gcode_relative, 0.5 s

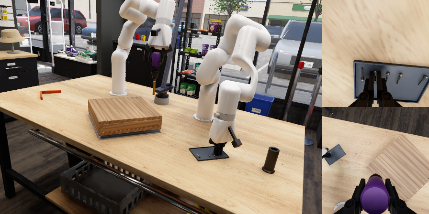R 380 163 360, 40 10 -91, 22 -98 -2, 36. L 416 531 28, -1 -2 -100, 82 -58 0, 5. Camera 1324 738 522, -82 -46 -34, -51 85 9

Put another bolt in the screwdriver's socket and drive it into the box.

T1 G91 G1 X-64.6 Y28.0 Z4.4 A-0.1 B-0.2 C5.9 S0.9
T2 G91 G1 X0.0 Y0.0 Z0.0 A0.0 B0.0 C0.0 S7.4
